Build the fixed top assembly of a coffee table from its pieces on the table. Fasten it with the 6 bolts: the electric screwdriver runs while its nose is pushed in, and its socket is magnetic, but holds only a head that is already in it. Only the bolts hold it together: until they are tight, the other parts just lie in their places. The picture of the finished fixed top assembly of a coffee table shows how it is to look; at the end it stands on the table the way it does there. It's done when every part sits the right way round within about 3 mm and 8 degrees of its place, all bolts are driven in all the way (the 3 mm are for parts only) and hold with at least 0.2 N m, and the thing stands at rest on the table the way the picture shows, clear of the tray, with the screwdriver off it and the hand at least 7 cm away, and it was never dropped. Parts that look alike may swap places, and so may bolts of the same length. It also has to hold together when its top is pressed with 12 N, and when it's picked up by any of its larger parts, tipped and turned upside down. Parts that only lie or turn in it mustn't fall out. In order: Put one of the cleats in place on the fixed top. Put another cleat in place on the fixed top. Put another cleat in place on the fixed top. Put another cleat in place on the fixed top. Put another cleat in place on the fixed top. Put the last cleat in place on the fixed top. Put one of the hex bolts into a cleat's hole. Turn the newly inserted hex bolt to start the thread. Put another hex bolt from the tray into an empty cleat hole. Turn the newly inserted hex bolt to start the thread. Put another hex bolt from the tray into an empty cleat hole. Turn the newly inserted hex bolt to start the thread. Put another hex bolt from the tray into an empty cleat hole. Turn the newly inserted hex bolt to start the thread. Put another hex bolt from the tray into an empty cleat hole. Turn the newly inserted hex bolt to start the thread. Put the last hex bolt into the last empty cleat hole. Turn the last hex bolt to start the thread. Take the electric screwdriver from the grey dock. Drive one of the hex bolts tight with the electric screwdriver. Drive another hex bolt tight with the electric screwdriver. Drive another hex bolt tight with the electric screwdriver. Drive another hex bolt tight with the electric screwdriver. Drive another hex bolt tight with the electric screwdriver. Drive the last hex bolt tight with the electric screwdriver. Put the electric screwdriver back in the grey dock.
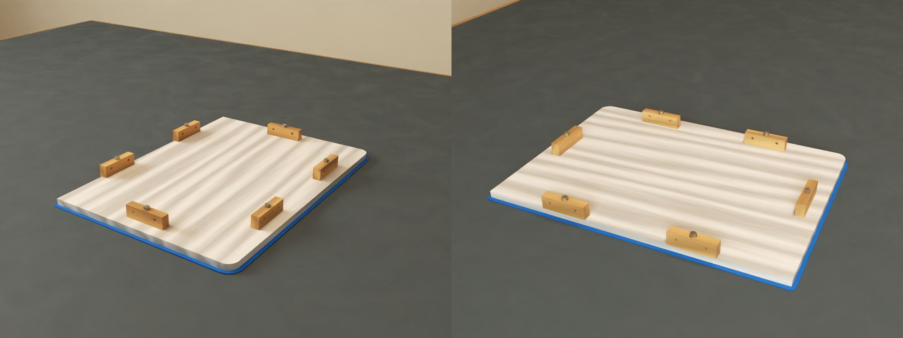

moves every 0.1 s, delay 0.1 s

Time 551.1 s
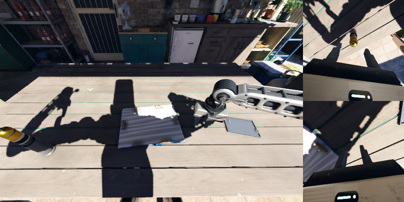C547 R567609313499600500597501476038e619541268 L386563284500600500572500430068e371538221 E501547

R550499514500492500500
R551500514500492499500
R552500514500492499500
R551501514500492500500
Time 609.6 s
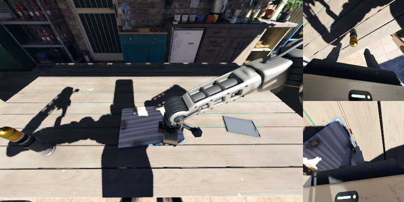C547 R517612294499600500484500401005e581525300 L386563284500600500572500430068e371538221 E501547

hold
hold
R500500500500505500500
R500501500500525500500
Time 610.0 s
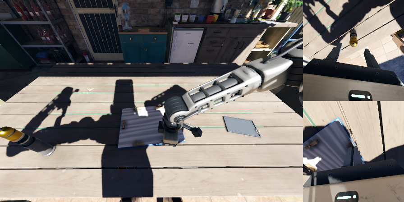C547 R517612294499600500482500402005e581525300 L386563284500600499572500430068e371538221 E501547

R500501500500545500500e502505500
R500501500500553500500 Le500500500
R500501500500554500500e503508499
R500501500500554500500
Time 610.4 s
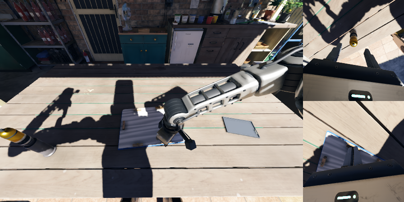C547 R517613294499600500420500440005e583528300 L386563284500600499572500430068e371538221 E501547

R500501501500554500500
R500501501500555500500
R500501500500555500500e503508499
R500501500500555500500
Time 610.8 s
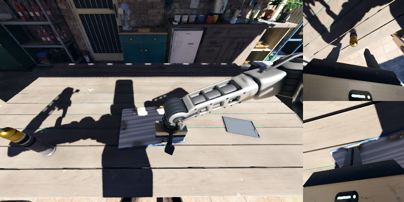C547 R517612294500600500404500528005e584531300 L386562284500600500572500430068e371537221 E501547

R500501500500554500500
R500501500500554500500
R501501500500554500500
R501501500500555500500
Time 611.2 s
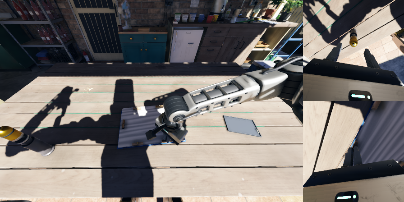C547 R517612294500600500455500589005e586535299 L386562284500600500572500430068e371538221 E501547

R501501500500555500500
R501501500500554500500e502508497
R500502499500554500500
R500502499500555499500
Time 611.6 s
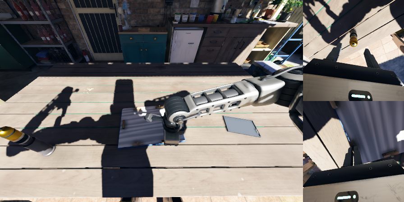C547 R517613294499600500525500597005e587541297 L386563284500600500572500430068e371538221 E501547

R500502500500555499500
R500501500500554500500
R500501500500554501500e503510497
R500501500500554500500
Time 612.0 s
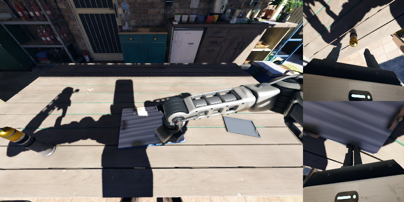C547 R517612294500600500593500538005e588545296 L386562284500600500572500430068e371538221 E501547

R500501500500555500500
R500501500500555500500
R500501500500554500500
R500501500500554500500e501510495
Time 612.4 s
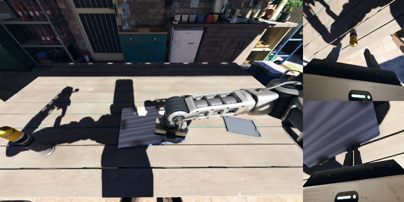C547 R517612294500600500591500458005e589550294 L386562284500600500572500430068e371538221 E501547

R500501500500549500500
R500501500500529500500
R500501500500510500500
hold
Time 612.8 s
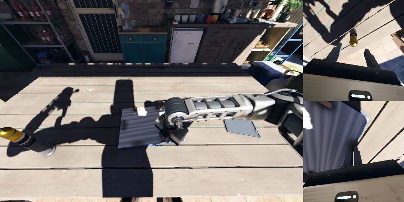C547 R517613294500600500569500428005e589554293 L386563284500600499572500430068e371538221 E501547

hold
hold
hold
hold
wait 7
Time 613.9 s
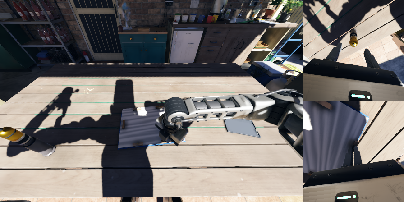C547 R517613294500600500569500428005e589554293 L386563284500600500572500430068e371538221 E501547

hold
hold
hold
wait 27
R500501500500499500515
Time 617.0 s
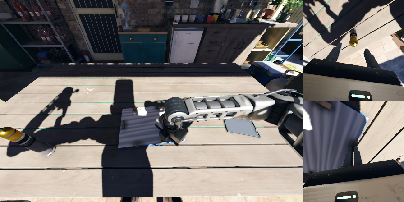C547 R517613294500600500569500428005e589554293 L386563284500600500572500430068e371538221 E501547

R500501500500499500504
hold
hold
hold
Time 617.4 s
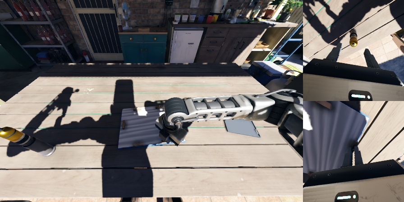C547 R517613294500600500569500428008e589554293 L386563284500600499572500430068e371538221 E501547

R500500500
R500500500500500500506
hold
hold
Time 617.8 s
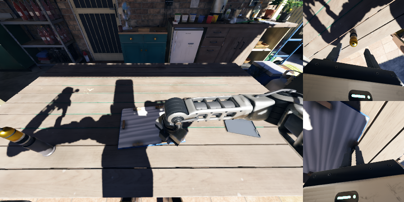C547 R517613294500600500569500428014e589554293 L386563284500600500572500430068e371538221 E501547

R500497500
R501493499
R508490500500501500500
R517490502500503500500
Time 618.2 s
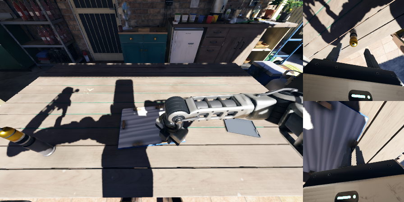C547 R519611294500600500569500428014e591552292 L386563284500600499572500430068e371538221 E501547

R529494504500505500500
R541499506500507500500
R548501507500508500500
R551500507500509500500e541485465
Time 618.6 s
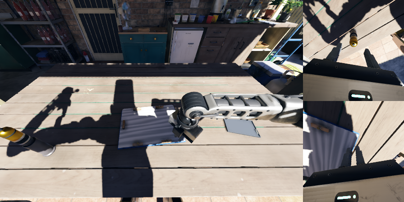C547 R538609297500600500560500420014e606549283 L386563284500600499572500430068e371538221 E501547

R551500506500509500500
R552500506499508500524
R552500506499508500500
R552499507500509500500
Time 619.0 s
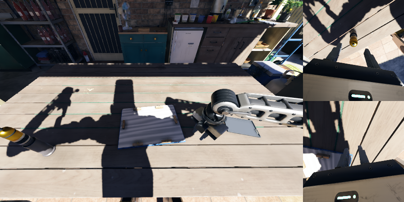C547 R558609299500600500551500414038e620542265 L386563284500600500572500430068e371538221 E501547

R551499507500509500500
R550500506500509499500
R550500506500509499500
R550500506500509500500
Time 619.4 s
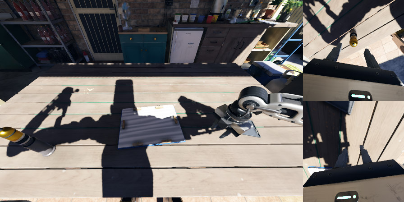C547 R580609302500600500538500408038e627537250 L386563284500600500572500430068e371538221 E501547

R551499506500508500500
R551499506500508500500
R551500506500509500500
R551500506500509499500
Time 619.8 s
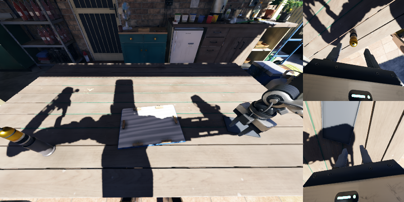C547 R606609305499600499524500403038e629534241 L386563284500600500572500430068e371538221 E501547

R550500506501509499500
R550500507501509500500
R548503507500508500500
R543508507500507499500
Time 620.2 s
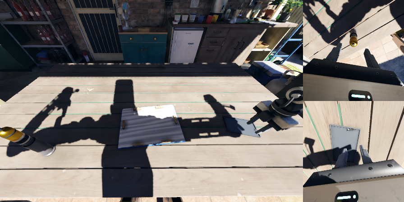C547 R625609308499600500513500401038e630533239 L386563284500600500572500430068e371538221 E501547

R532509505500506499500
R519508502
R508505501
R502502500
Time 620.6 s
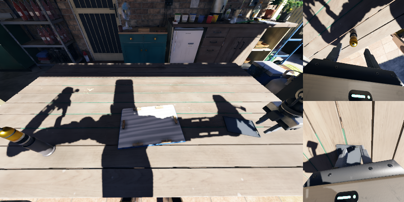C547 R634612309500600500508500400038e629534241 L386563284500600500572500430068e371538221 E501547

hold
R500500500
R500500500500501500500
hold
hold
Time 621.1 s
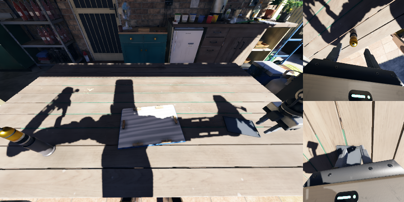C547 R634612309500600500507500400038e629534241 L386563284500600500572500430068e371538221 E501547

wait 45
R500500500500500500462
R500501501500499500500
R500503501500498500500
R500506501500497500500
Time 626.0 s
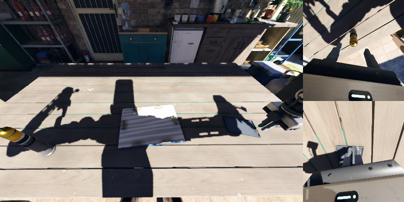C547 R634613310500600500508500400000e629534241 L386563284500600500572500430068e371538221 E501547

R499508500500496500500
R499507500500496500500
R500505500500497500500
R500504500
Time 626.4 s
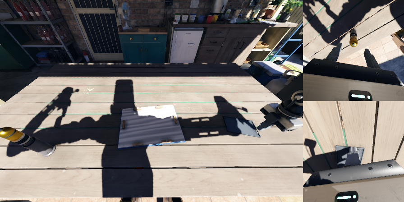C547 R634616310500600500513500401000e629535242 L386563284500600499572500430068e371538221 E501547

R500504499
R501505499
R501505499
R500504500
